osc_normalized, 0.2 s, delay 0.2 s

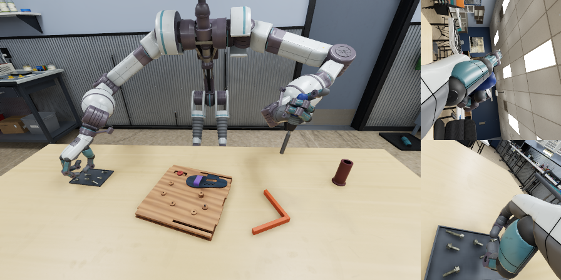R 674 -487 28, 13 -7 -99, 87 -47 14, 2, tips 24 42 134, 27 74 136, 9 54 93. L 703 310 359, 66 -50 56, -64 -76 8, 0, tips 86 -117 98, 31 -46 92, 7 -45 79. Base. Camera 1233 127 550, -85 -9 -52, -8 100 -3

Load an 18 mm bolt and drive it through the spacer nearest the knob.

[0.000, 0.000, 0.000, 0.000, 0.000, 0.000, 0.97, 0.000, 0.000, 0.000, 0.000, 0.000, 0.000, 0.000, 0.000, 0.000, 0.002, -0.241, 0.036, -0.021, -0.066, -0.211, 1.00, 0.000, 0.000, 0.000, 0.000, 0.000, 0.000, 0.000, 0.000, 0.000, 0.000, 0.000, 0.000]
